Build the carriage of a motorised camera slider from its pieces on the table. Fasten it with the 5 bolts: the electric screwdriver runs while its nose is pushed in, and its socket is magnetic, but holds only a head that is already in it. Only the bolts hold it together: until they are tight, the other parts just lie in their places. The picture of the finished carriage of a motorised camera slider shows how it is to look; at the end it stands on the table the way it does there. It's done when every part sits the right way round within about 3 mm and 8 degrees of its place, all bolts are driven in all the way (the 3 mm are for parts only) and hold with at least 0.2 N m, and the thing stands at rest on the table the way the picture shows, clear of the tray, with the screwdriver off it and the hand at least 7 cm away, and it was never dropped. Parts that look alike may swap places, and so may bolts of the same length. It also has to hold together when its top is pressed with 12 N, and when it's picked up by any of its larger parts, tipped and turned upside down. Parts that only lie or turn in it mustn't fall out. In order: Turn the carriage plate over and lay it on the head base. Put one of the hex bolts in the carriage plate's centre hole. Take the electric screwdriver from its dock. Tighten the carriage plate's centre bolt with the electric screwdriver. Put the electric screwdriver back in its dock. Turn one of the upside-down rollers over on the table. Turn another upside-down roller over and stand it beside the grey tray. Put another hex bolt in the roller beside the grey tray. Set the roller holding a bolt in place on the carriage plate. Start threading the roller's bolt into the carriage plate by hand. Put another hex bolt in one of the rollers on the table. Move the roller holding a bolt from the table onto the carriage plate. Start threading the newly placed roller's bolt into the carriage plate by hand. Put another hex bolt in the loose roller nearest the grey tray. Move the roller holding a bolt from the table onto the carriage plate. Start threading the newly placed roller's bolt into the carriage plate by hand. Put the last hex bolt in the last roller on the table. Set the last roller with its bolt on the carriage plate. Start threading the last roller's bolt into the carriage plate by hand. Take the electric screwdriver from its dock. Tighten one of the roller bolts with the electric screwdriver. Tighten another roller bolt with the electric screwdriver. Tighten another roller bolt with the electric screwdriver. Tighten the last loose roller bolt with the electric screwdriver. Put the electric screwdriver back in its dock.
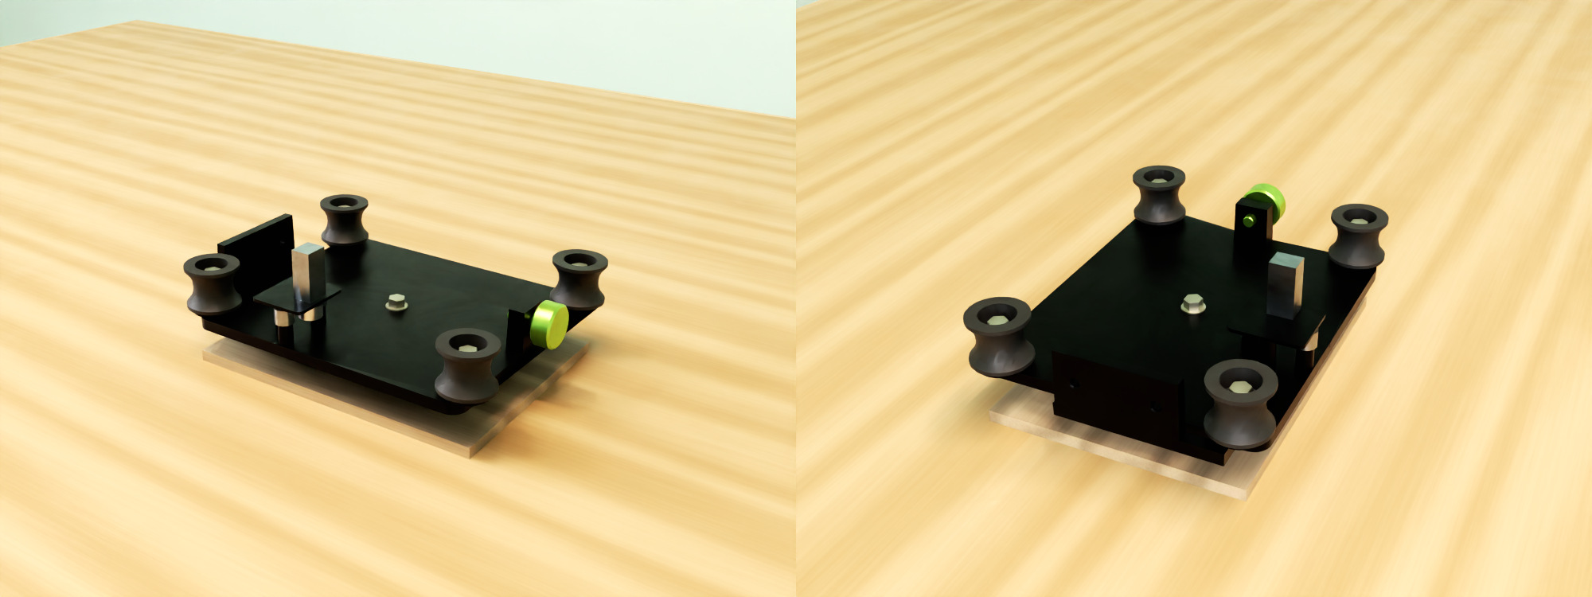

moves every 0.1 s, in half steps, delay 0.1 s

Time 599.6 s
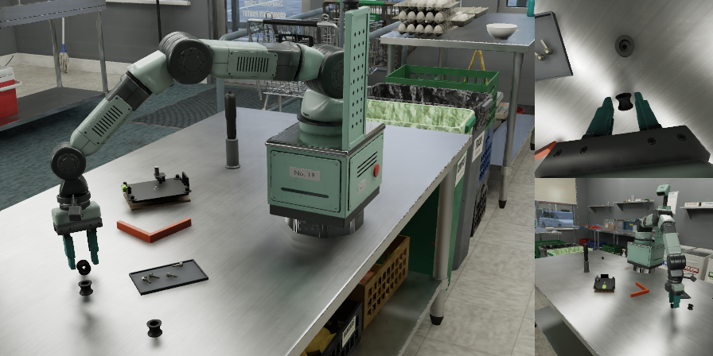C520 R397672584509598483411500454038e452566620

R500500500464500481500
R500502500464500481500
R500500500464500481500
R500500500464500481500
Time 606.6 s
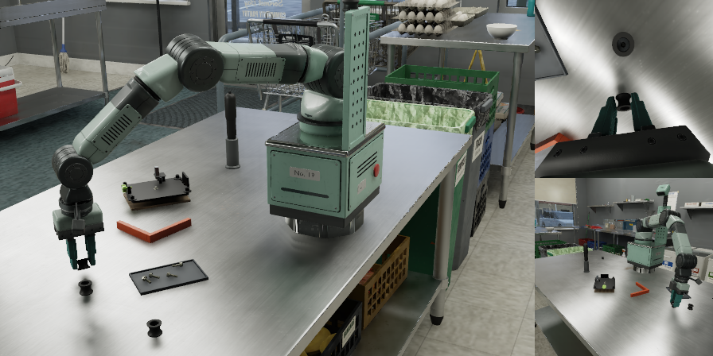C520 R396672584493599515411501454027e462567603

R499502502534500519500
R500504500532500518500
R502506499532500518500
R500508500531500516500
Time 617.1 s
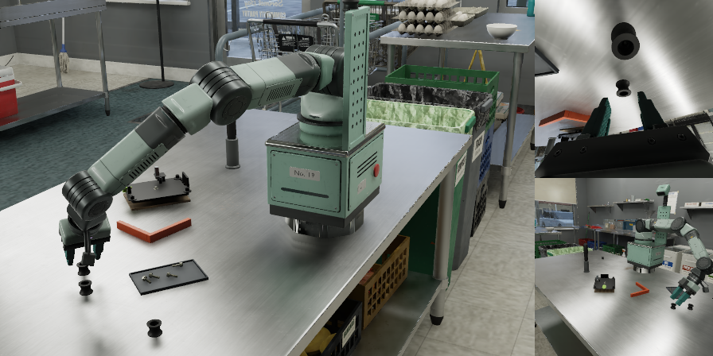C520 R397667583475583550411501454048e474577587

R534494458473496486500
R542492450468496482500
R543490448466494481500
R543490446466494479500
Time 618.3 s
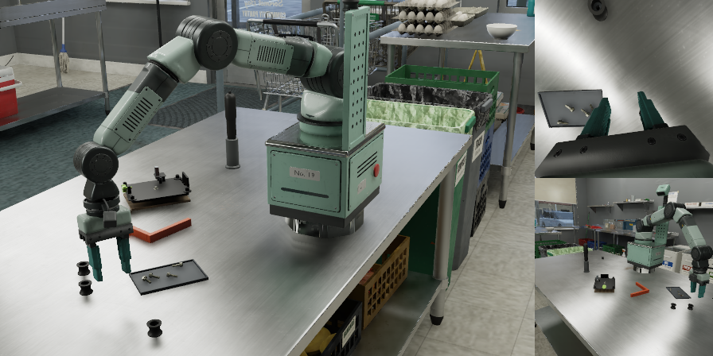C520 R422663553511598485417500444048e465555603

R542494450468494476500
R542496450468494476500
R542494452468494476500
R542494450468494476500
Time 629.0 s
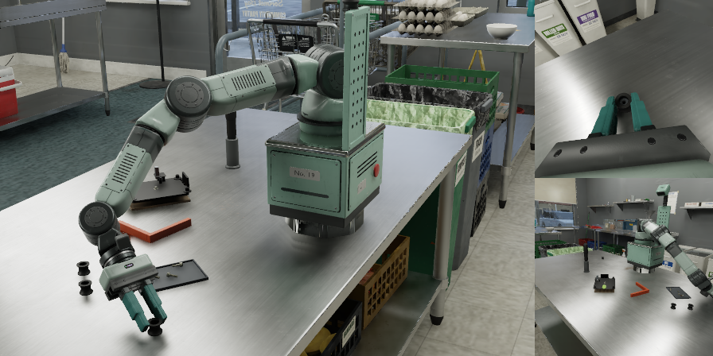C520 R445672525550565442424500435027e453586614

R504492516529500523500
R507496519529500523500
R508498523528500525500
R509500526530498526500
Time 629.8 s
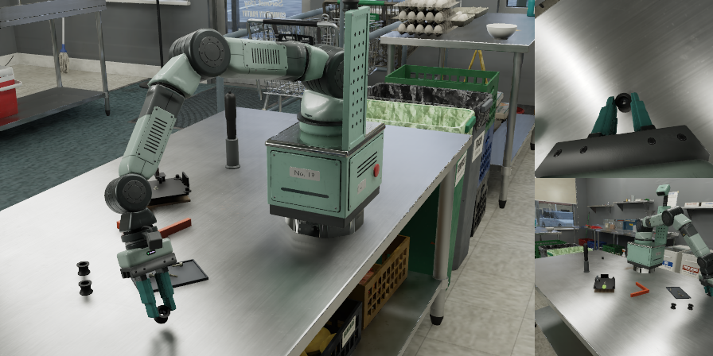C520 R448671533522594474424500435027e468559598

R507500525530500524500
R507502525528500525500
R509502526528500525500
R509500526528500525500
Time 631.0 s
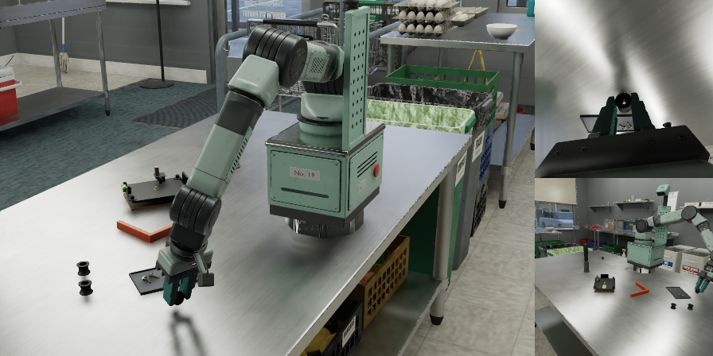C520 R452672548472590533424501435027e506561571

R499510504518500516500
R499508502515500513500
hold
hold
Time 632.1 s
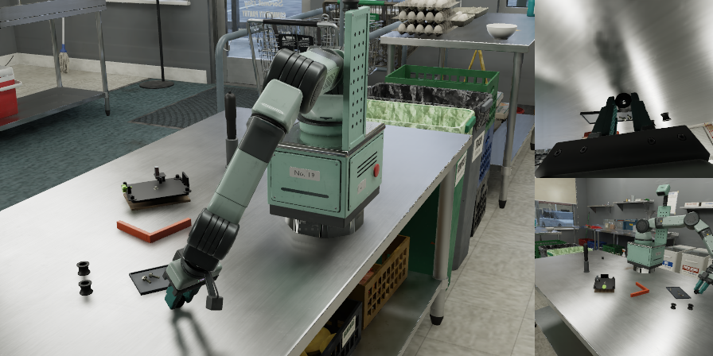C520 R452674549462582544424500435033e511569568

hold
R500500500499500498500
R500498500492500493500
R499496502483500487500
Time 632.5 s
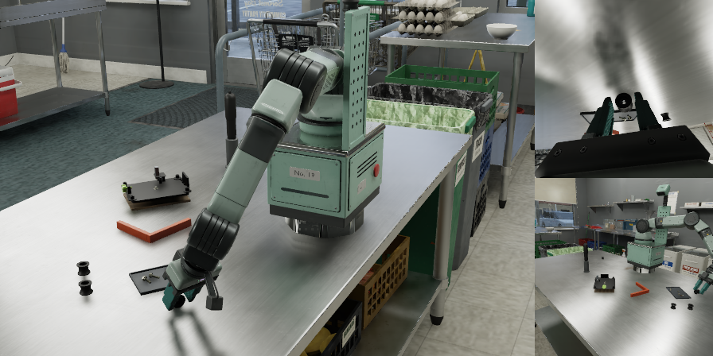C520 R452674549463582543424500435038e510567569

R498494501477500480500
R499494502474500475500
R498494499470500474500
R498496499469500472500
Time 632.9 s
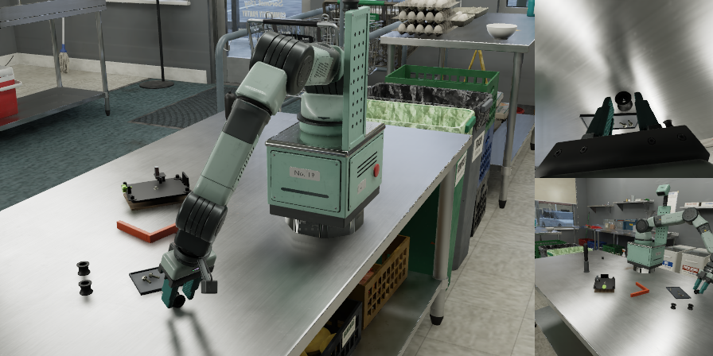C520 R452673549476593529424500435038e501556575

R500500500469500472500
R500500500470500474500
R500500500470500474500
R500498500471500472500
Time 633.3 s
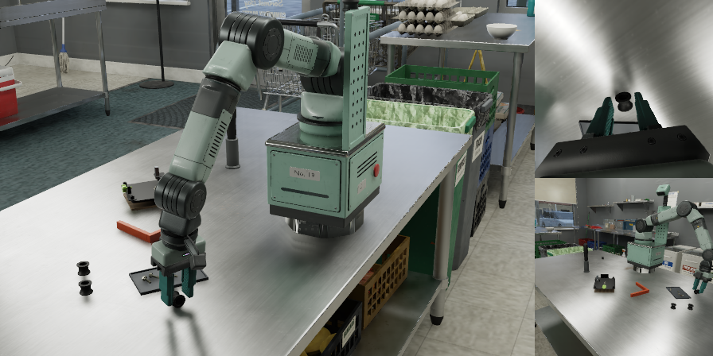C520 R452673549494600507424500435038e485550586

R501500502471500472500
R500498500468500474500
R500500500468500474500
R500500500471500472500
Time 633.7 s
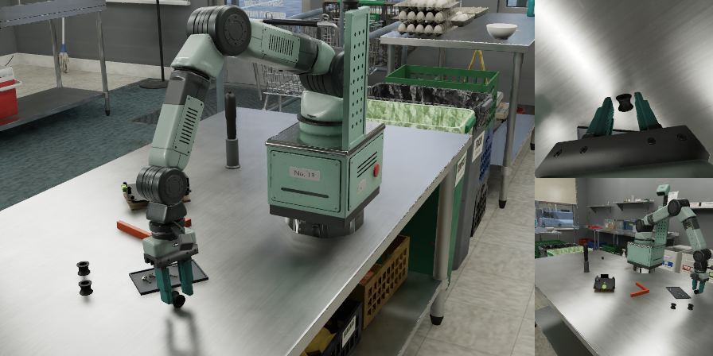C520 R452672549512598486425500434038e468550602

R500500500471500472500
R499498502469500472500
R499498502469500472500
R499500502469502472500
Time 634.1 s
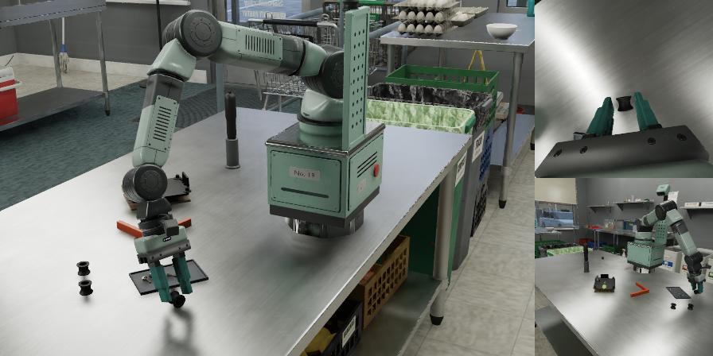C520 R452672549530589466425500434038e454559620

R501500498468500474500
R501500498468500474500
R500498500470500474500
R499500502472500475500
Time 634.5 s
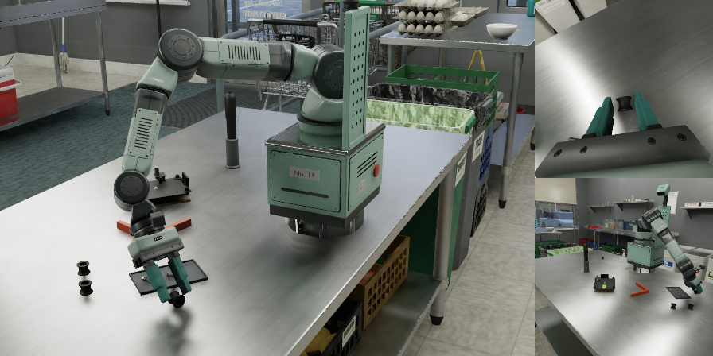C520 R452672549545572448425500434038e446574635

R500500500477500479500
R500500500484500485500
R500500500
hold
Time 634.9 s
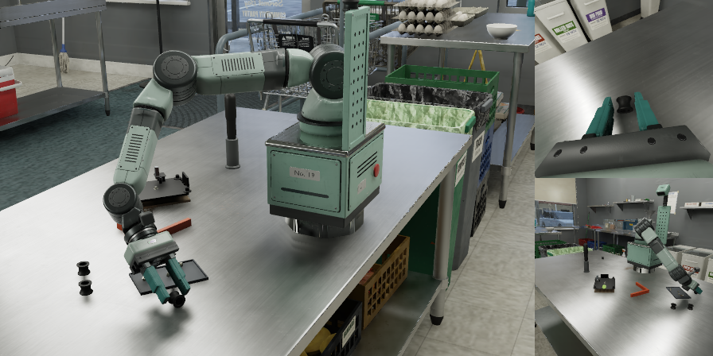C520 R452672549554558438425500434038e444583641

hold
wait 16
R499504502
R498508501
R498510501
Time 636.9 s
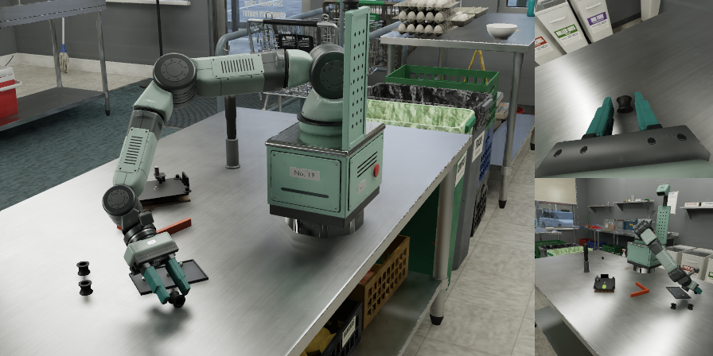C520 R452672549554558438424500434038e444584641

hold
hold
R499500502500500500495
hold
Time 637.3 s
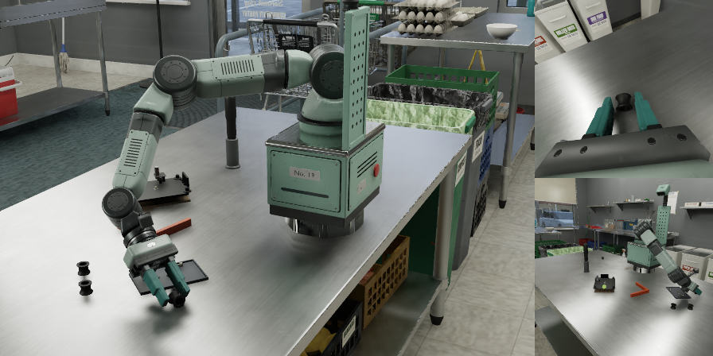C520 R452673549554558438425500434038e444585641

hold
R500500500500500500495
hold
R501500498500500500495
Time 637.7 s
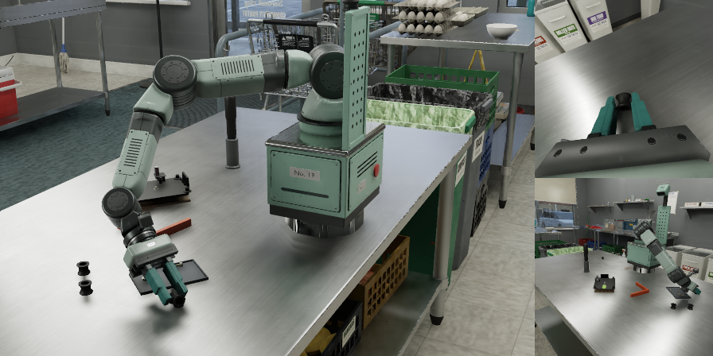C520 R452673549554558438424500434028e444585641

hold
hold
hold
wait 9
R499498502502500501500
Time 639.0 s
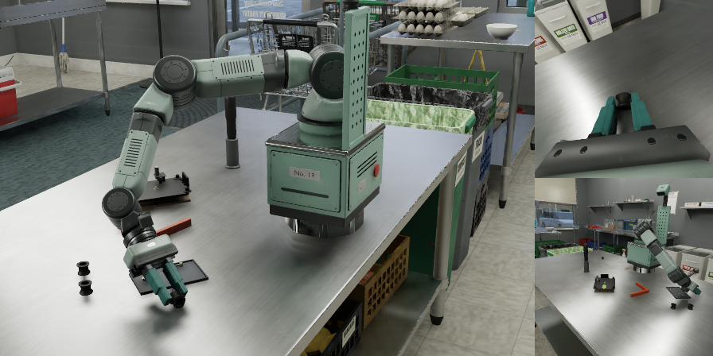C520 R452673549554558438425500434027e444585641

R499496502507500506500
R502492501513500512500
R502490501521500519500
R500492500527500523500
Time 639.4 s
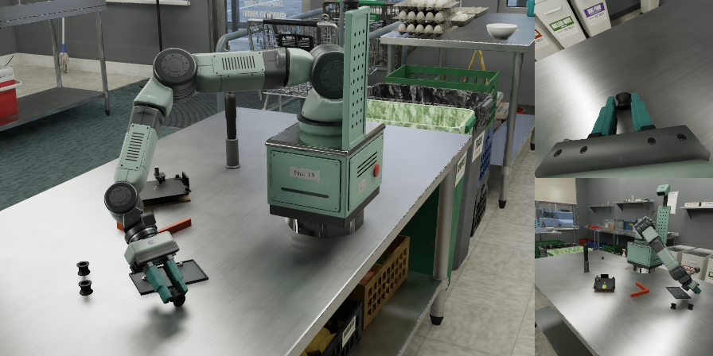C520 R452672549549566443424500435027e445577637

R500494500530500526500
R500498500530500526500
R501500498530500526500
R501502498530500526500
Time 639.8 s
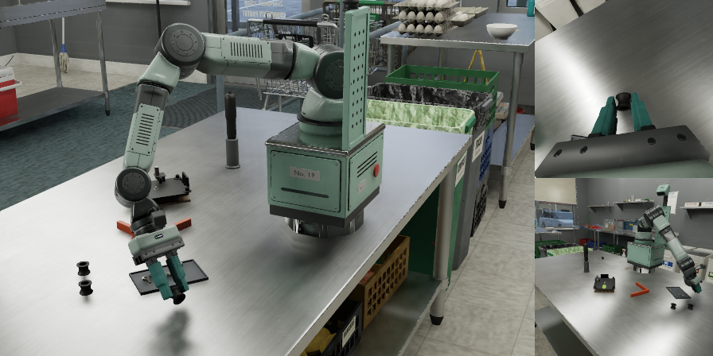C520 R452671549536584459424500435027e452561624

R501500498528500525500
R500500500529500523500
R500500500530500526500
R500502500530498526500
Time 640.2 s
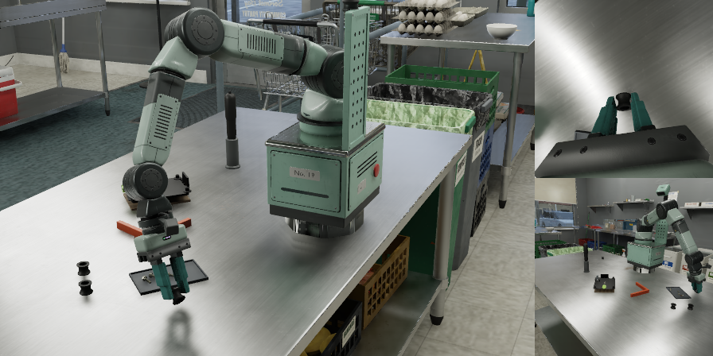C520 R452672549520595478424501435027e464551607

R500502500530500526500e573480424
R500502500530500526500
R500500500530500526500
R502500501529500523500
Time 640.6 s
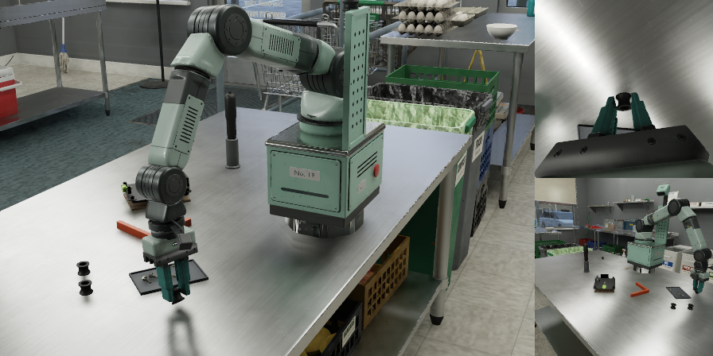C520 R452672549503600498424501435027e479549592

R502500501530500526500
R500502500530500526500
R500502500530498526500
R499504502529498523500
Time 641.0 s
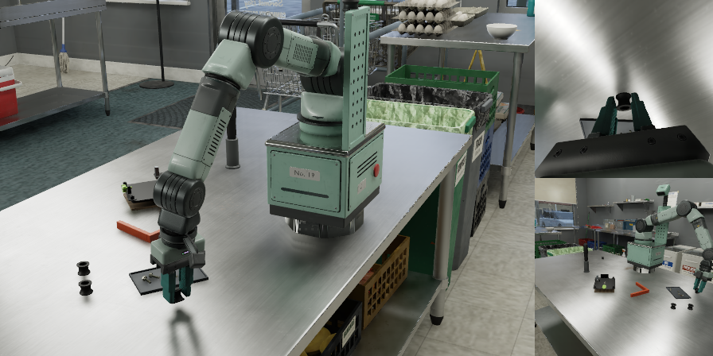C520 R452672549486597518424501435027e494553579

R500504500528500525500
R500508500528500525500
R500510500527500523500
R498512499523498520500
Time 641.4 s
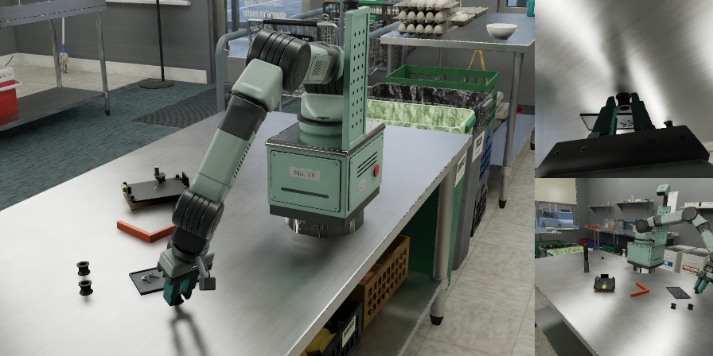C520 R452673549470588536424501435027e506562571

R498512499518500516500
R500510500513500512500
R501506502507500506500
hold
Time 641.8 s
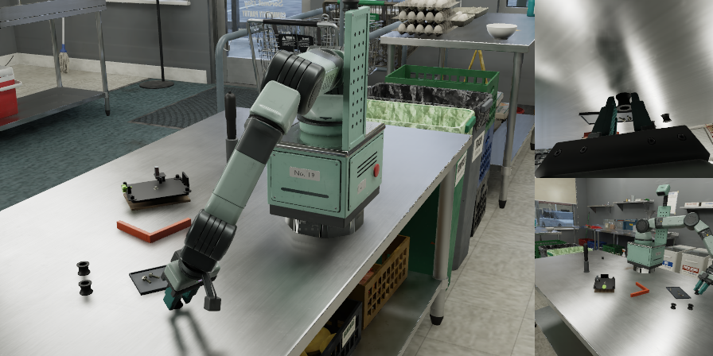C520 R451674549462581545424501435027e511570568

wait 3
R502504501499500498514
R502504501499500498513
hold
R499504502
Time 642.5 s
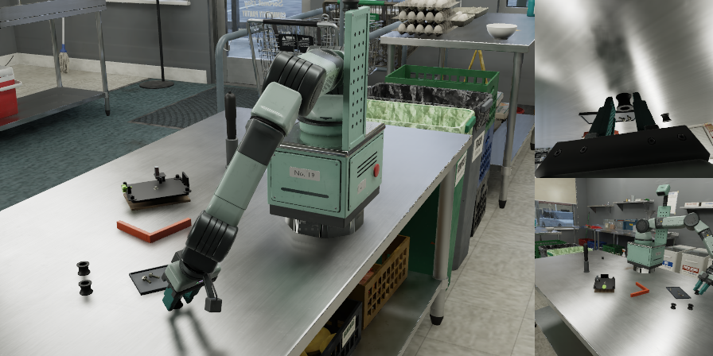C520 R452675549463581545424501435040e511570568

R499498502500500500500
R500484500
R500472500
R498466499
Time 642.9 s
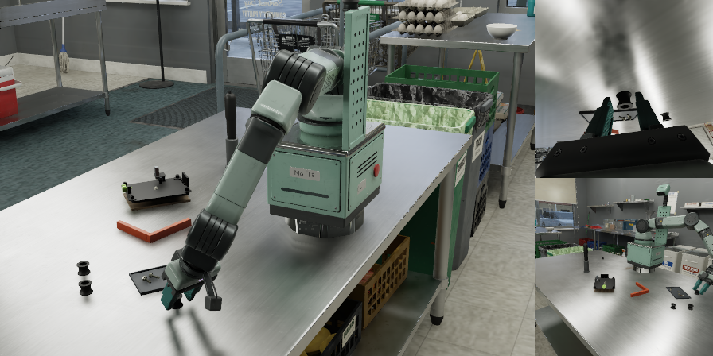C520 R451672549463581545424501435040e511568569

R498470499
R500482500
hold
hold
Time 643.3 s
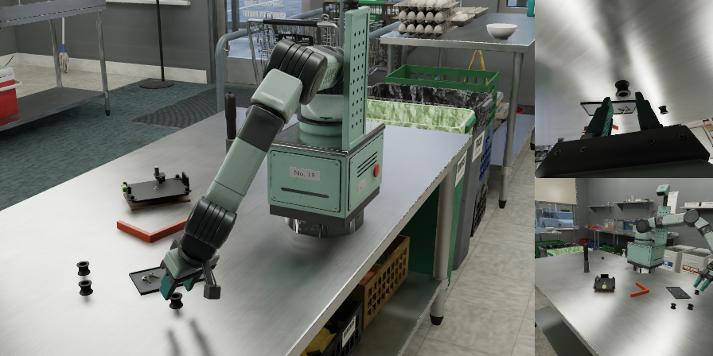C520 R451668549463581545424501435040e511564569

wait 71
R500496500498500499495
R499486502495498494500
R500472506490494491500
R500456513484490485495
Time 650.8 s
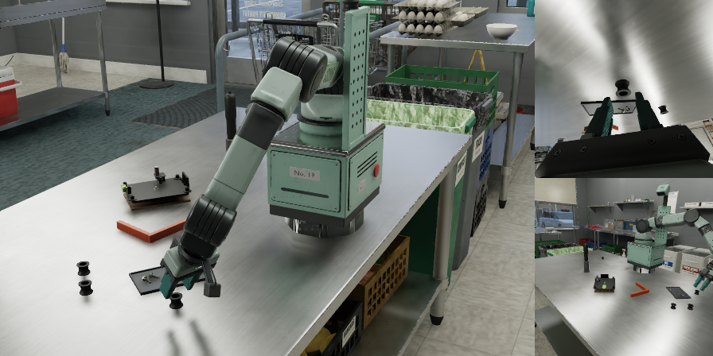C520 R451666550464583542425501434035e510560570

R499446516479486481500
R496444520478484477495
R496448520476482474500
R494454519477484472495
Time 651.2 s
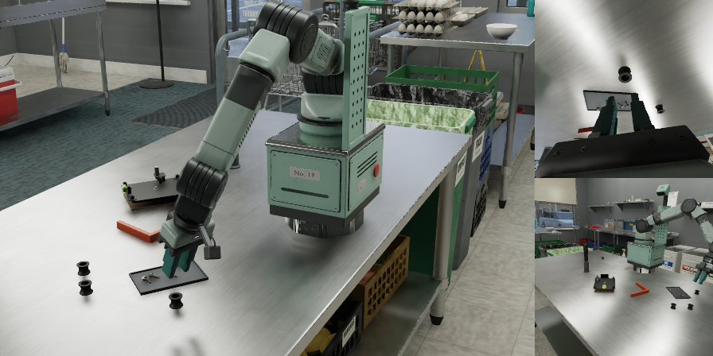C520 R451656553473593526432501426026e503540581

R494460521479484473500
R494468521479484473495
R493472523480484471500
R494476521480484469500
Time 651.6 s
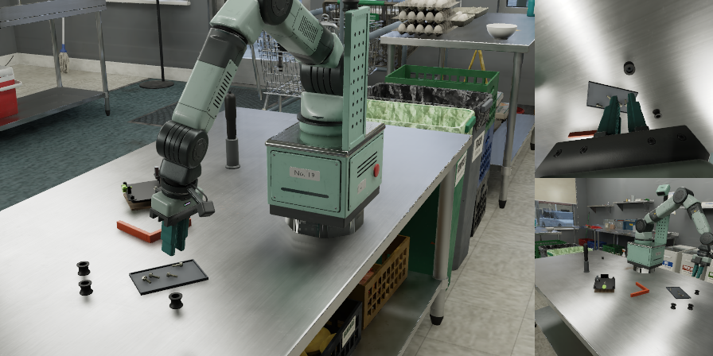C520 R450648557489599509442501419016e490529596

R496482522482482470500
R496488522482482470500
R493492523483484468500
R493494523483484468503
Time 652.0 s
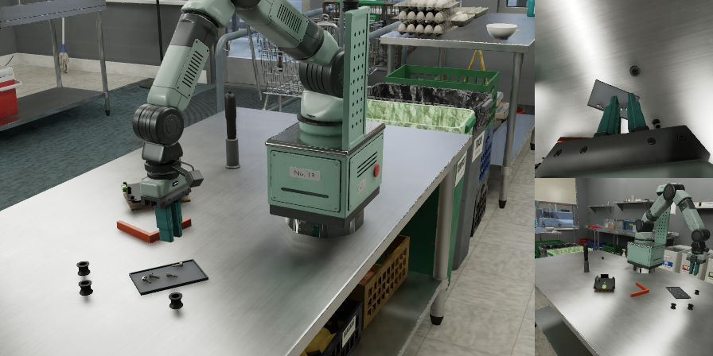C520 R449645562510599496453501412016e476528611

R494496519484484468500
R494498519486482469500
R494502519487482467496
R494506519487484467500
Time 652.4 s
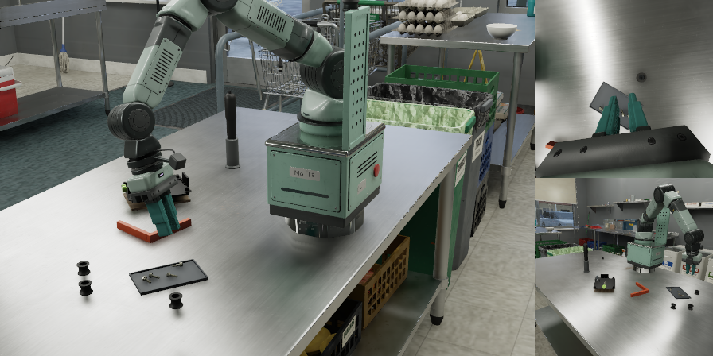C520 R448644566533594488464501407019e464535622

R494512521489484466500
R494518521489484466500
R494526521491484466500
R494536519491482466500
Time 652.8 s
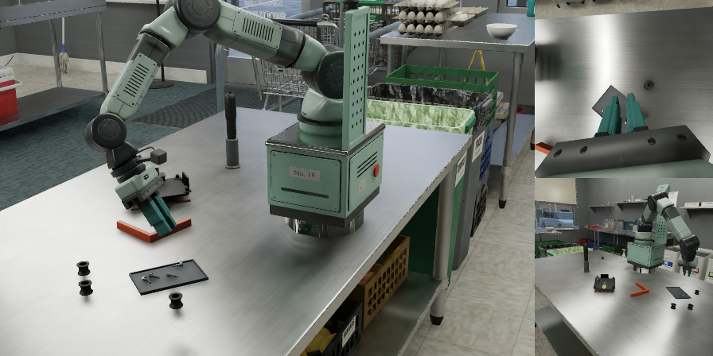C520 R446647570556582486475500403015e454549627

R494542519493482467500
R494552519496484465500
R494558519496484465500
R497562516497484470500
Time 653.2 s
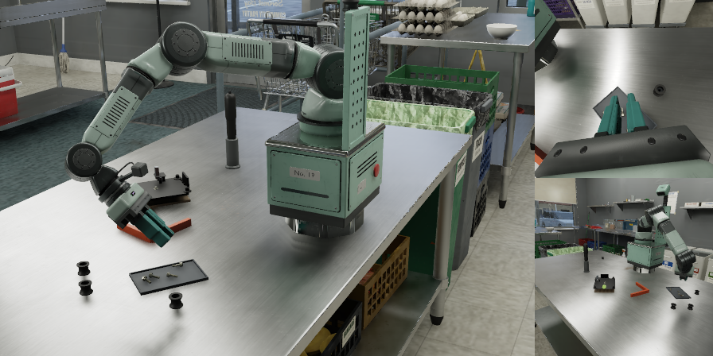C520 R445656574575565491487501401015e449574625

R498560514497488476500
R500552508498492485500
R499540504
R501522498
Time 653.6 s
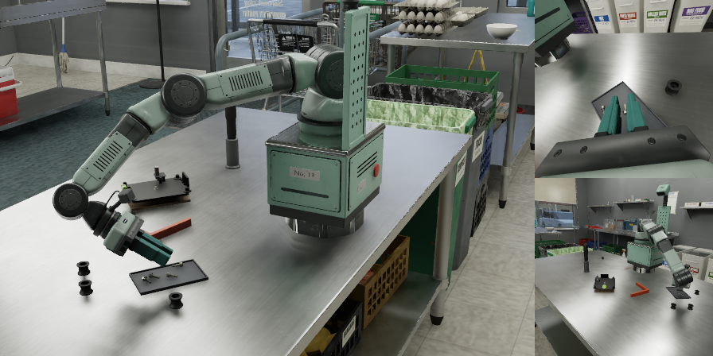C520 R445667576585553495495500400015e451595621

hold
hold
hold
hold
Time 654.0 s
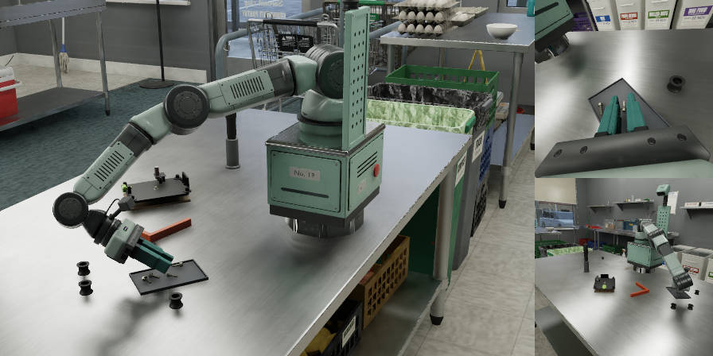C520 R445669576584553495495500400015e451595620

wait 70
R499504502501502498500
R496512505501506498500
R496518505500510500500
R497518503
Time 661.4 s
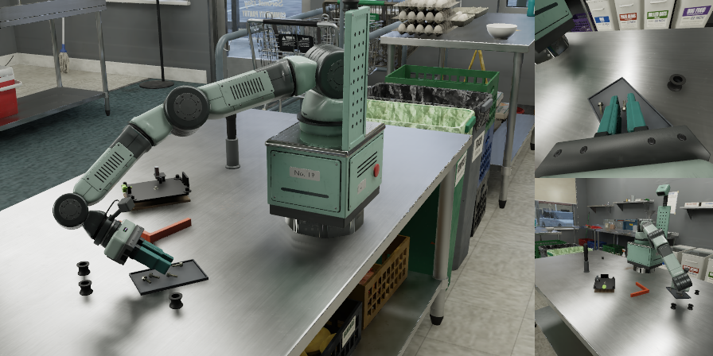C520 R444670577585553493492500400015e451597622

R499516502
R502514501
R500508500
R500504500
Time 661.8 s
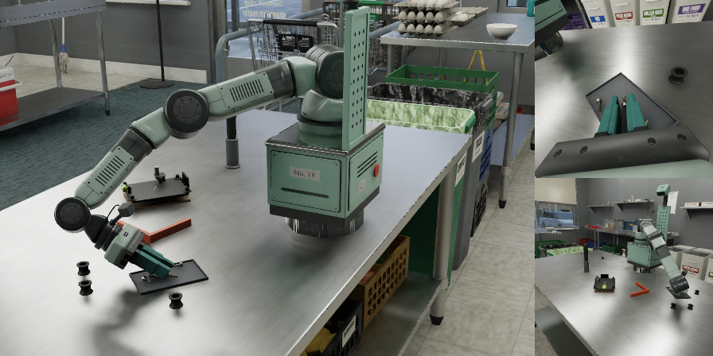C520 R444673577584553491490500401015e451599622

R500504500500500500495
hold
hold
R502504501500500500497
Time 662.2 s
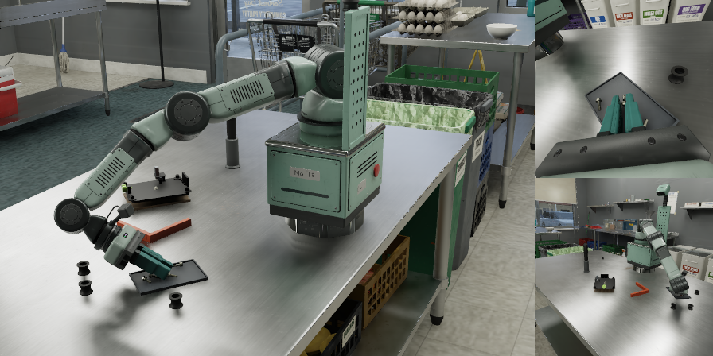C520 R444673577585553491490500401010e452600622

hold
hold
R500504500
R500504500501500502497
hold
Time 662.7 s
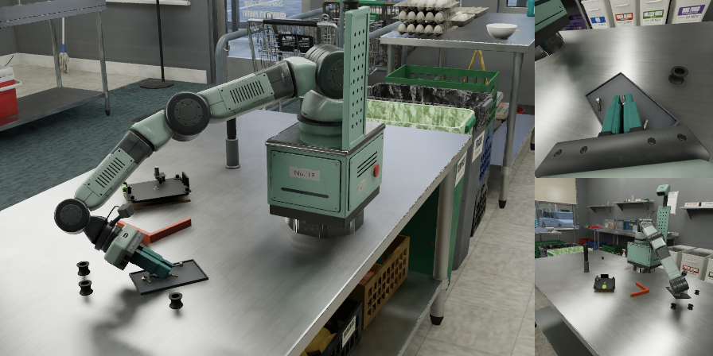C520 R444673577585552491490500401008e452600622

hold
hold
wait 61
R500492500
R501474498
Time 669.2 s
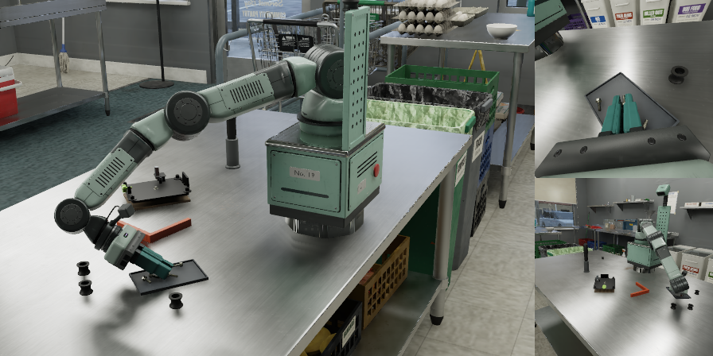C520 R444673577585553492490500401008e451599622

R501462490500500513500
R503466482503500526500
R505474476504502535500
R507484475504502537500
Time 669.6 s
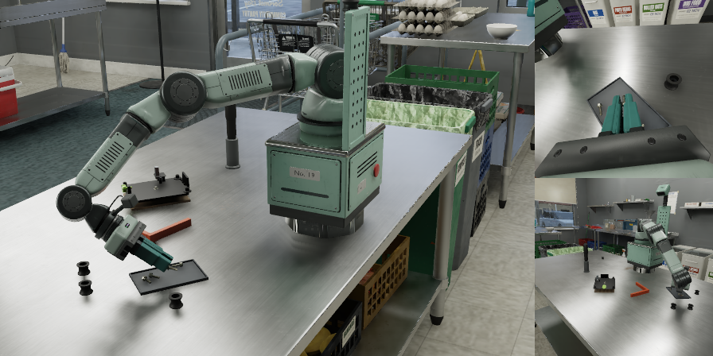C520 R445667575578562492490500401008e449580623

R507488475503500539500
R507492475503500539500e518418489
R507490471503502539500
R506492473504502537500
